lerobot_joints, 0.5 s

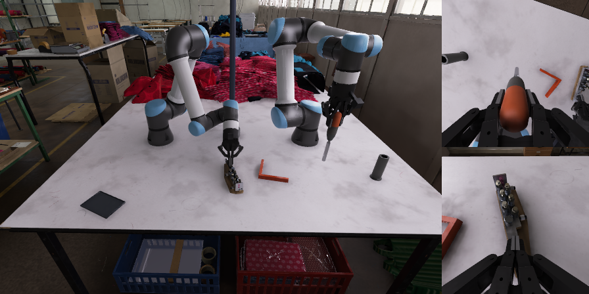R joints 55 26 134 188 125 -133, 348 -10 51, 69 0 -73, -1 -100 0, 0. L joints -15 -19 112 93 90 0, 436 383 301, 0 0 -100, 26 -97 0, 36. Camera 1267 -17 686, -85 -3 -52, -3 100 -1
{"right_j1.pos": 55.3, "right_j2.pos": 25.7, "right_j3.pos": 134.1, "right_j4.pos": 188.0, "right_j5.pos": 124.6, "right_j6.pos": -133.3, "right_grip.pos": 0, "left_j1.pos": -15.0, "left_j2.pos": -18.9, "left_j3.pos": 112.3, "left_j4.pos": 93.2, "left_j5.pos": 90.3, "left_j6.pos": 0.1, "left_grip.pos": 42}

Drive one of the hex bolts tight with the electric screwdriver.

{"right_j1.pos": 55.1, "right_j2.pos": 26.4, "right_j3.pos": 134.1, "right_j4.pos": 188.2, "right_j5.pos": 124.1, "right_j6.pos": -133.3, "right_grip.pos": 0, "left_j1.pos": 3.8, "left_j2.pos": -11.0, "left_j3.pos": 108.7, "left_j4.pos": 97.6, "left_j5.pos": 89.9, "left_j6.pos": 18.9, "left_grip.pos": 30}
